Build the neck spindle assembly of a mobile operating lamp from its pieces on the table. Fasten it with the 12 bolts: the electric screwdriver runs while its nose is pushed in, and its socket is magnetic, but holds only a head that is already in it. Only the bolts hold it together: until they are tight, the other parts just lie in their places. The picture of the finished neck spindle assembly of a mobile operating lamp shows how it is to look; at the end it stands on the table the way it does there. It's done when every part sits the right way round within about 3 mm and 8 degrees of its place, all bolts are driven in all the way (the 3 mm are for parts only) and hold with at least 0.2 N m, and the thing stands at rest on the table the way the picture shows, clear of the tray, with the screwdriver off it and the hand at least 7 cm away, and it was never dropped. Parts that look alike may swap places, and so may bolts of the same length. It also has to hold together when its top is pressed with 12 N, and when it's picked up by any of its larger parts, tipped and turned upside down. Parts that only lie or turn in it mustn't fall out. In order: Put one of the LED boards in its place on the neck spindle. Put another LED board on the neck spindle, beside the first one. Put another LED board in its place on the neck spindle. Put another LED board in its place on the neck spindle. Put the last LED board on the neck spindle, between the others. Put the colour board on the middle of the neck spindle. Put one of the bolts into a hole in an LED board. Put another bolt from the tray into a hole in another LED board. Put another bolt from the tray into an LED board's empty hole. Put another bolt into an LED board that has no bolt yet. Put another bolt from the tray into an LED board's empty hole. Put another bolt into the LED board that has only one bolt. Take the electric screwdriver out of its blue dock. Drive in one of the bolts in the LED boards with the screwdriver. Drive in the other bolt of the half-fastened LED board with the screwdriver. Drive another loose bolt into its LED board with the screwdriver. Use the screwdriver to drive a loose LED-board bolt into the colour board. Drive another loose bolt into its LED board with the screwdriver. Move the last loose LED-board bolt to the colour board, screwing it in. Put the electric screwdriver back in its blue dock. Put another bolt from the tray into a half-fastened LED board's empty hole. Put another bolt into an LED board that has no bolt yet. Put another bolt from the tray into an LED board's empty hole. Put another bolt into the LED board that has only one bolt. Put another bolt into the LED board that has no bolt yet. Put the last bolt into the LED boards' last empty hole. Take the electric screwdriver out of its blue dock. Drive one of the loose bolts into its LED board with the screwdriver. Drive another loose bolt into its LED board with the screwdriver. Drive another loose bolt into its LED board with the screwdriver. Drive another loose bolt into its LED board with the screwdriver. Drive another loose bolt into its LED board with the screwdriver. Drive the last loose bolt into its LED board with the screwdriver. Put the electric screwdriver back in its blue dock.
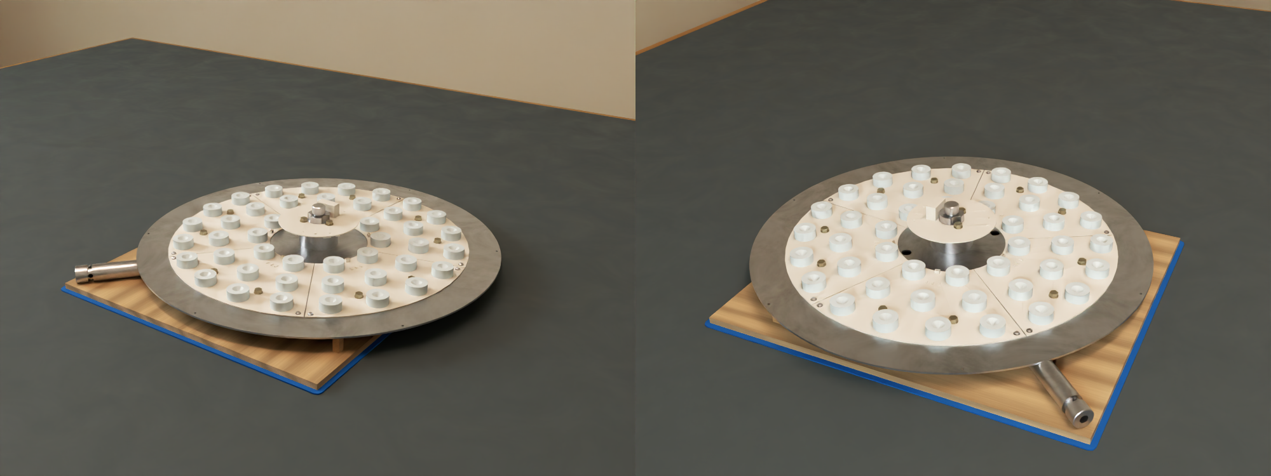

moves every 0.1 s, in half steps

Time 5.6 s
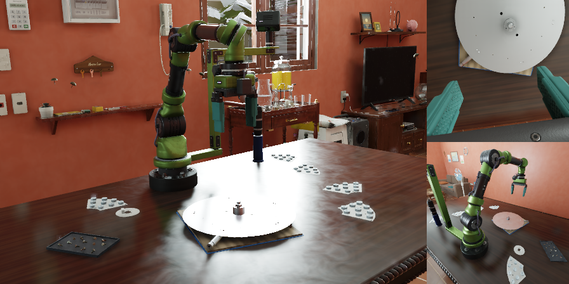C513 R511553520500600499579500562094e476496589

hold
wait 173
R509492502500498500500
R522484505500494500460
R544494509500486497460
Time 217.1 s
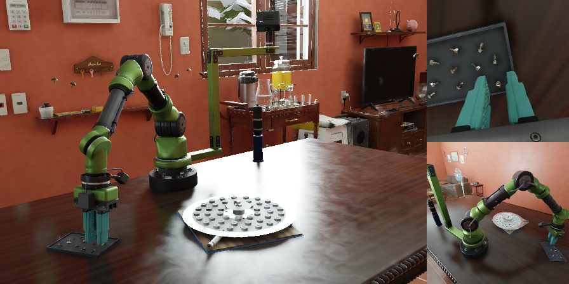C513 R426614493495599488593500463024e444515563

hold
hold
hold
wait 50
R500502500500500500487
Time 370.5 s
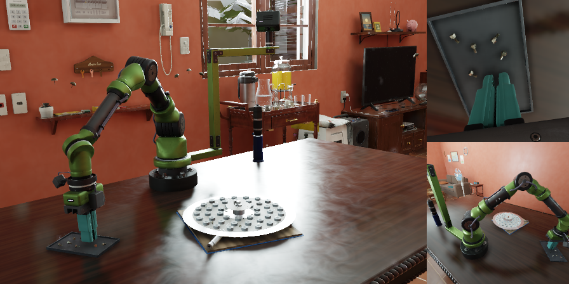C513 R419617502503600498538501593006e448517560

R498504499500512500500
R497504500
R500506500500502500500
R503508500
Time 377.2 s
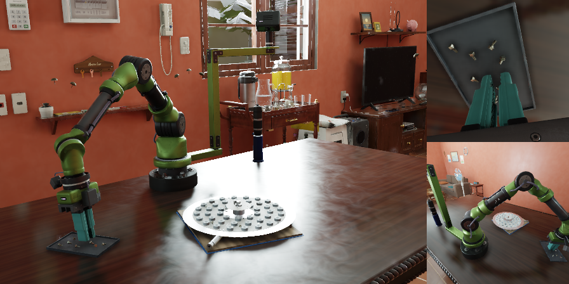C513 R417616503511599493545501589010e444516562

R500510500
R500508500
R500506500
R500506500
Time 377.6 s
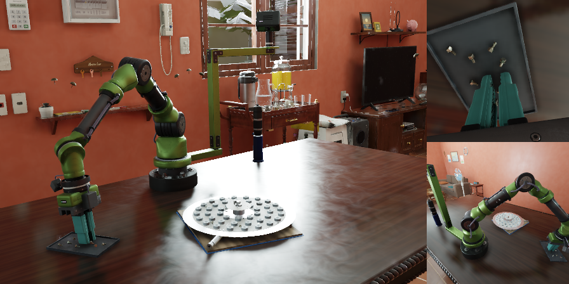C513 R417618502511599493545501589010e443517561

hold
R500502500
R500502500500500500490
hold
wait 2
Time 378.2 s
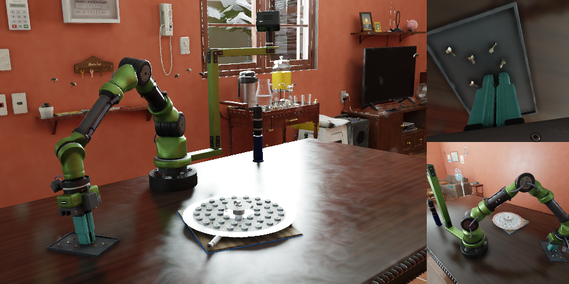C513 R417618502511599493545501589006e443517561

hold
hold
hold
hold
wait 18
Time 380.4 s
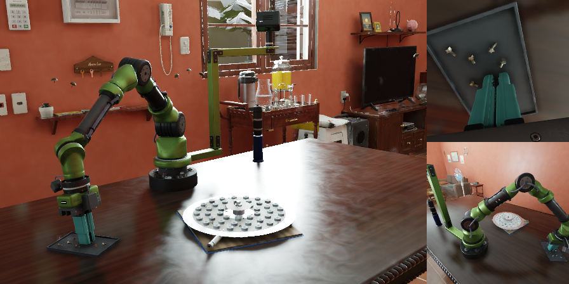C513 R417618502511599493545501589006e443517561

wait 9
R500500500
R500488500
R503472502502500501500
R521456509503498510500
R539450518505496517500
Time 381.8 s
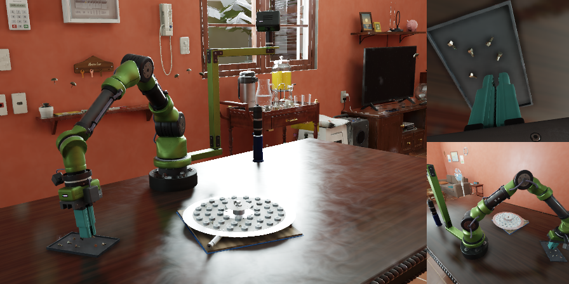C513 R419613503508599494544502590006e446514563

R557456527507496526500
R572466534509496530500
R582472539510494533500
R585478544511494534500
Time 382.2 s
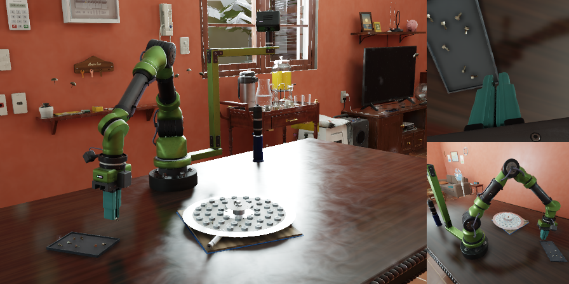C513 R434605510487599500540506591006e464505571

R584482548511494534500
R582486551511494534500
R582488551513494536500e581500533
R581488549513496536500
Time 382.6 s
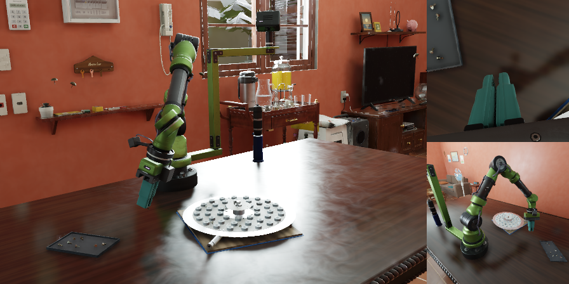C513 R453601521462592506534508594006e481502580

R581490549513496536500
R577494551514496534500
R576494552514496534500
R574496555514496534500
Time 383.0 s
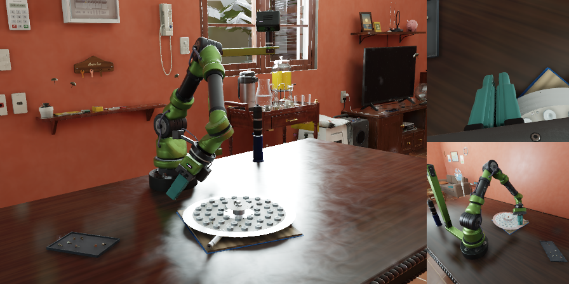C513 R470599532439578513529507595006e496506585

R572500557514496534500
R570506557514496534500
R568510556514496534500
R569514554515496532500
